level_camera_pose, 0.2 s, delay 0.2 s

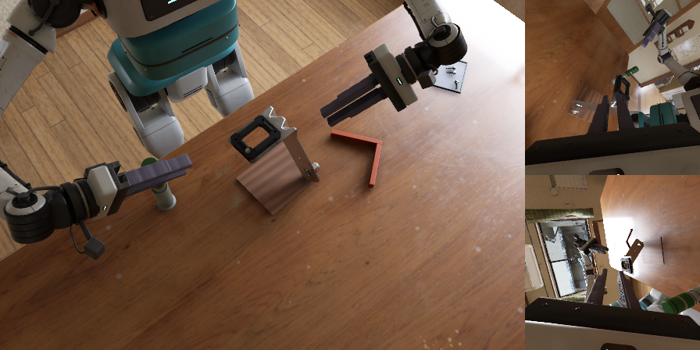R -149 752 406, 79 33 52, -41 91 5, 25. L 138 824 564, -81 52 -27, -58 -76 28, 17. Base. Camera 1828, 0 89 46, 100 0 0
R463688352579533552459591505025 L535706391419552473442424528017 B500500500

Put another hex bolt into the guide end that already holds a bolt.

R463688352578533552459591505025 L551710400428565476439424478017
